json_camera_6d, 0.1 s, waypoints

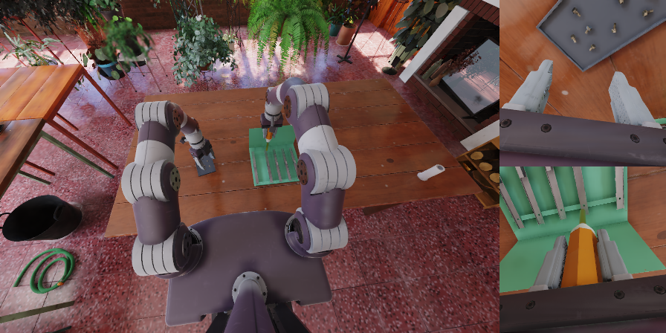R 97 -160 835, -1 50 87, -99 9 -6, 35. L -220 -25 866, 14 63 76, 53 -70 48, 70. Base. Camera 1570, 0 -50 -87
{"right": {"position": [0.097, -0.160, 0.835], "rotation": [0.111, 0.862, -0.495, -0.994, 0.092, -0.061], "gripper": 0.035}, "left": {"position": [-0.220, -0.025, 0.866], "rotation": [-0.835, -0.339, 0.433, 0.532, -0.698, 0.479], "gripper": 0.070}, "base": [0.000, 0.000, 0.000]}

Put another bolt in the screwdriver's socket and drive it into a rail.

{"right": {"position": [0.098, -0.160, 0.833], "rotation": [0.111, 0.862, -0.494, -0.994, 0.092, -0.063], "gripper": 0.025}, "left": {"position": [-0.225, -0.033, 0.870], "rotation": [-0.642, -0.532, 0.553, 0.757, -0.555, 0.345], "gripper": 0.070}, "base": [0.000, 0.000, 0.000]}
